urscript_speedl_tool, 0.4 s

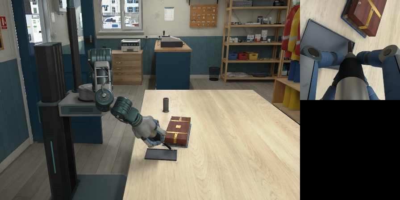R 34 517 1066, 57 71 40, 79 -35 -50, 23, tips 0 -26 155, 28 0 156, 0 16 156, -15 0 156. Base. Camera 1374, 0 30 95, 100 1 0

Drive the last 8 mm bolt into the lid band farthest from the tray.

speedl(in_tool([-0.032, -0.087, 0.002, -0.57, 0.28, 0.97]), a=5)
rq_move(242)
set_thumb([0.000, 0.000, 0.000])
set_index([0.000, 0.000, 0.000])
set_middle([0.000, 0.000, 0.000])
set_ring([0.000, 0.000, 0.000])
set_base([0.000, 0.000, 0.000])
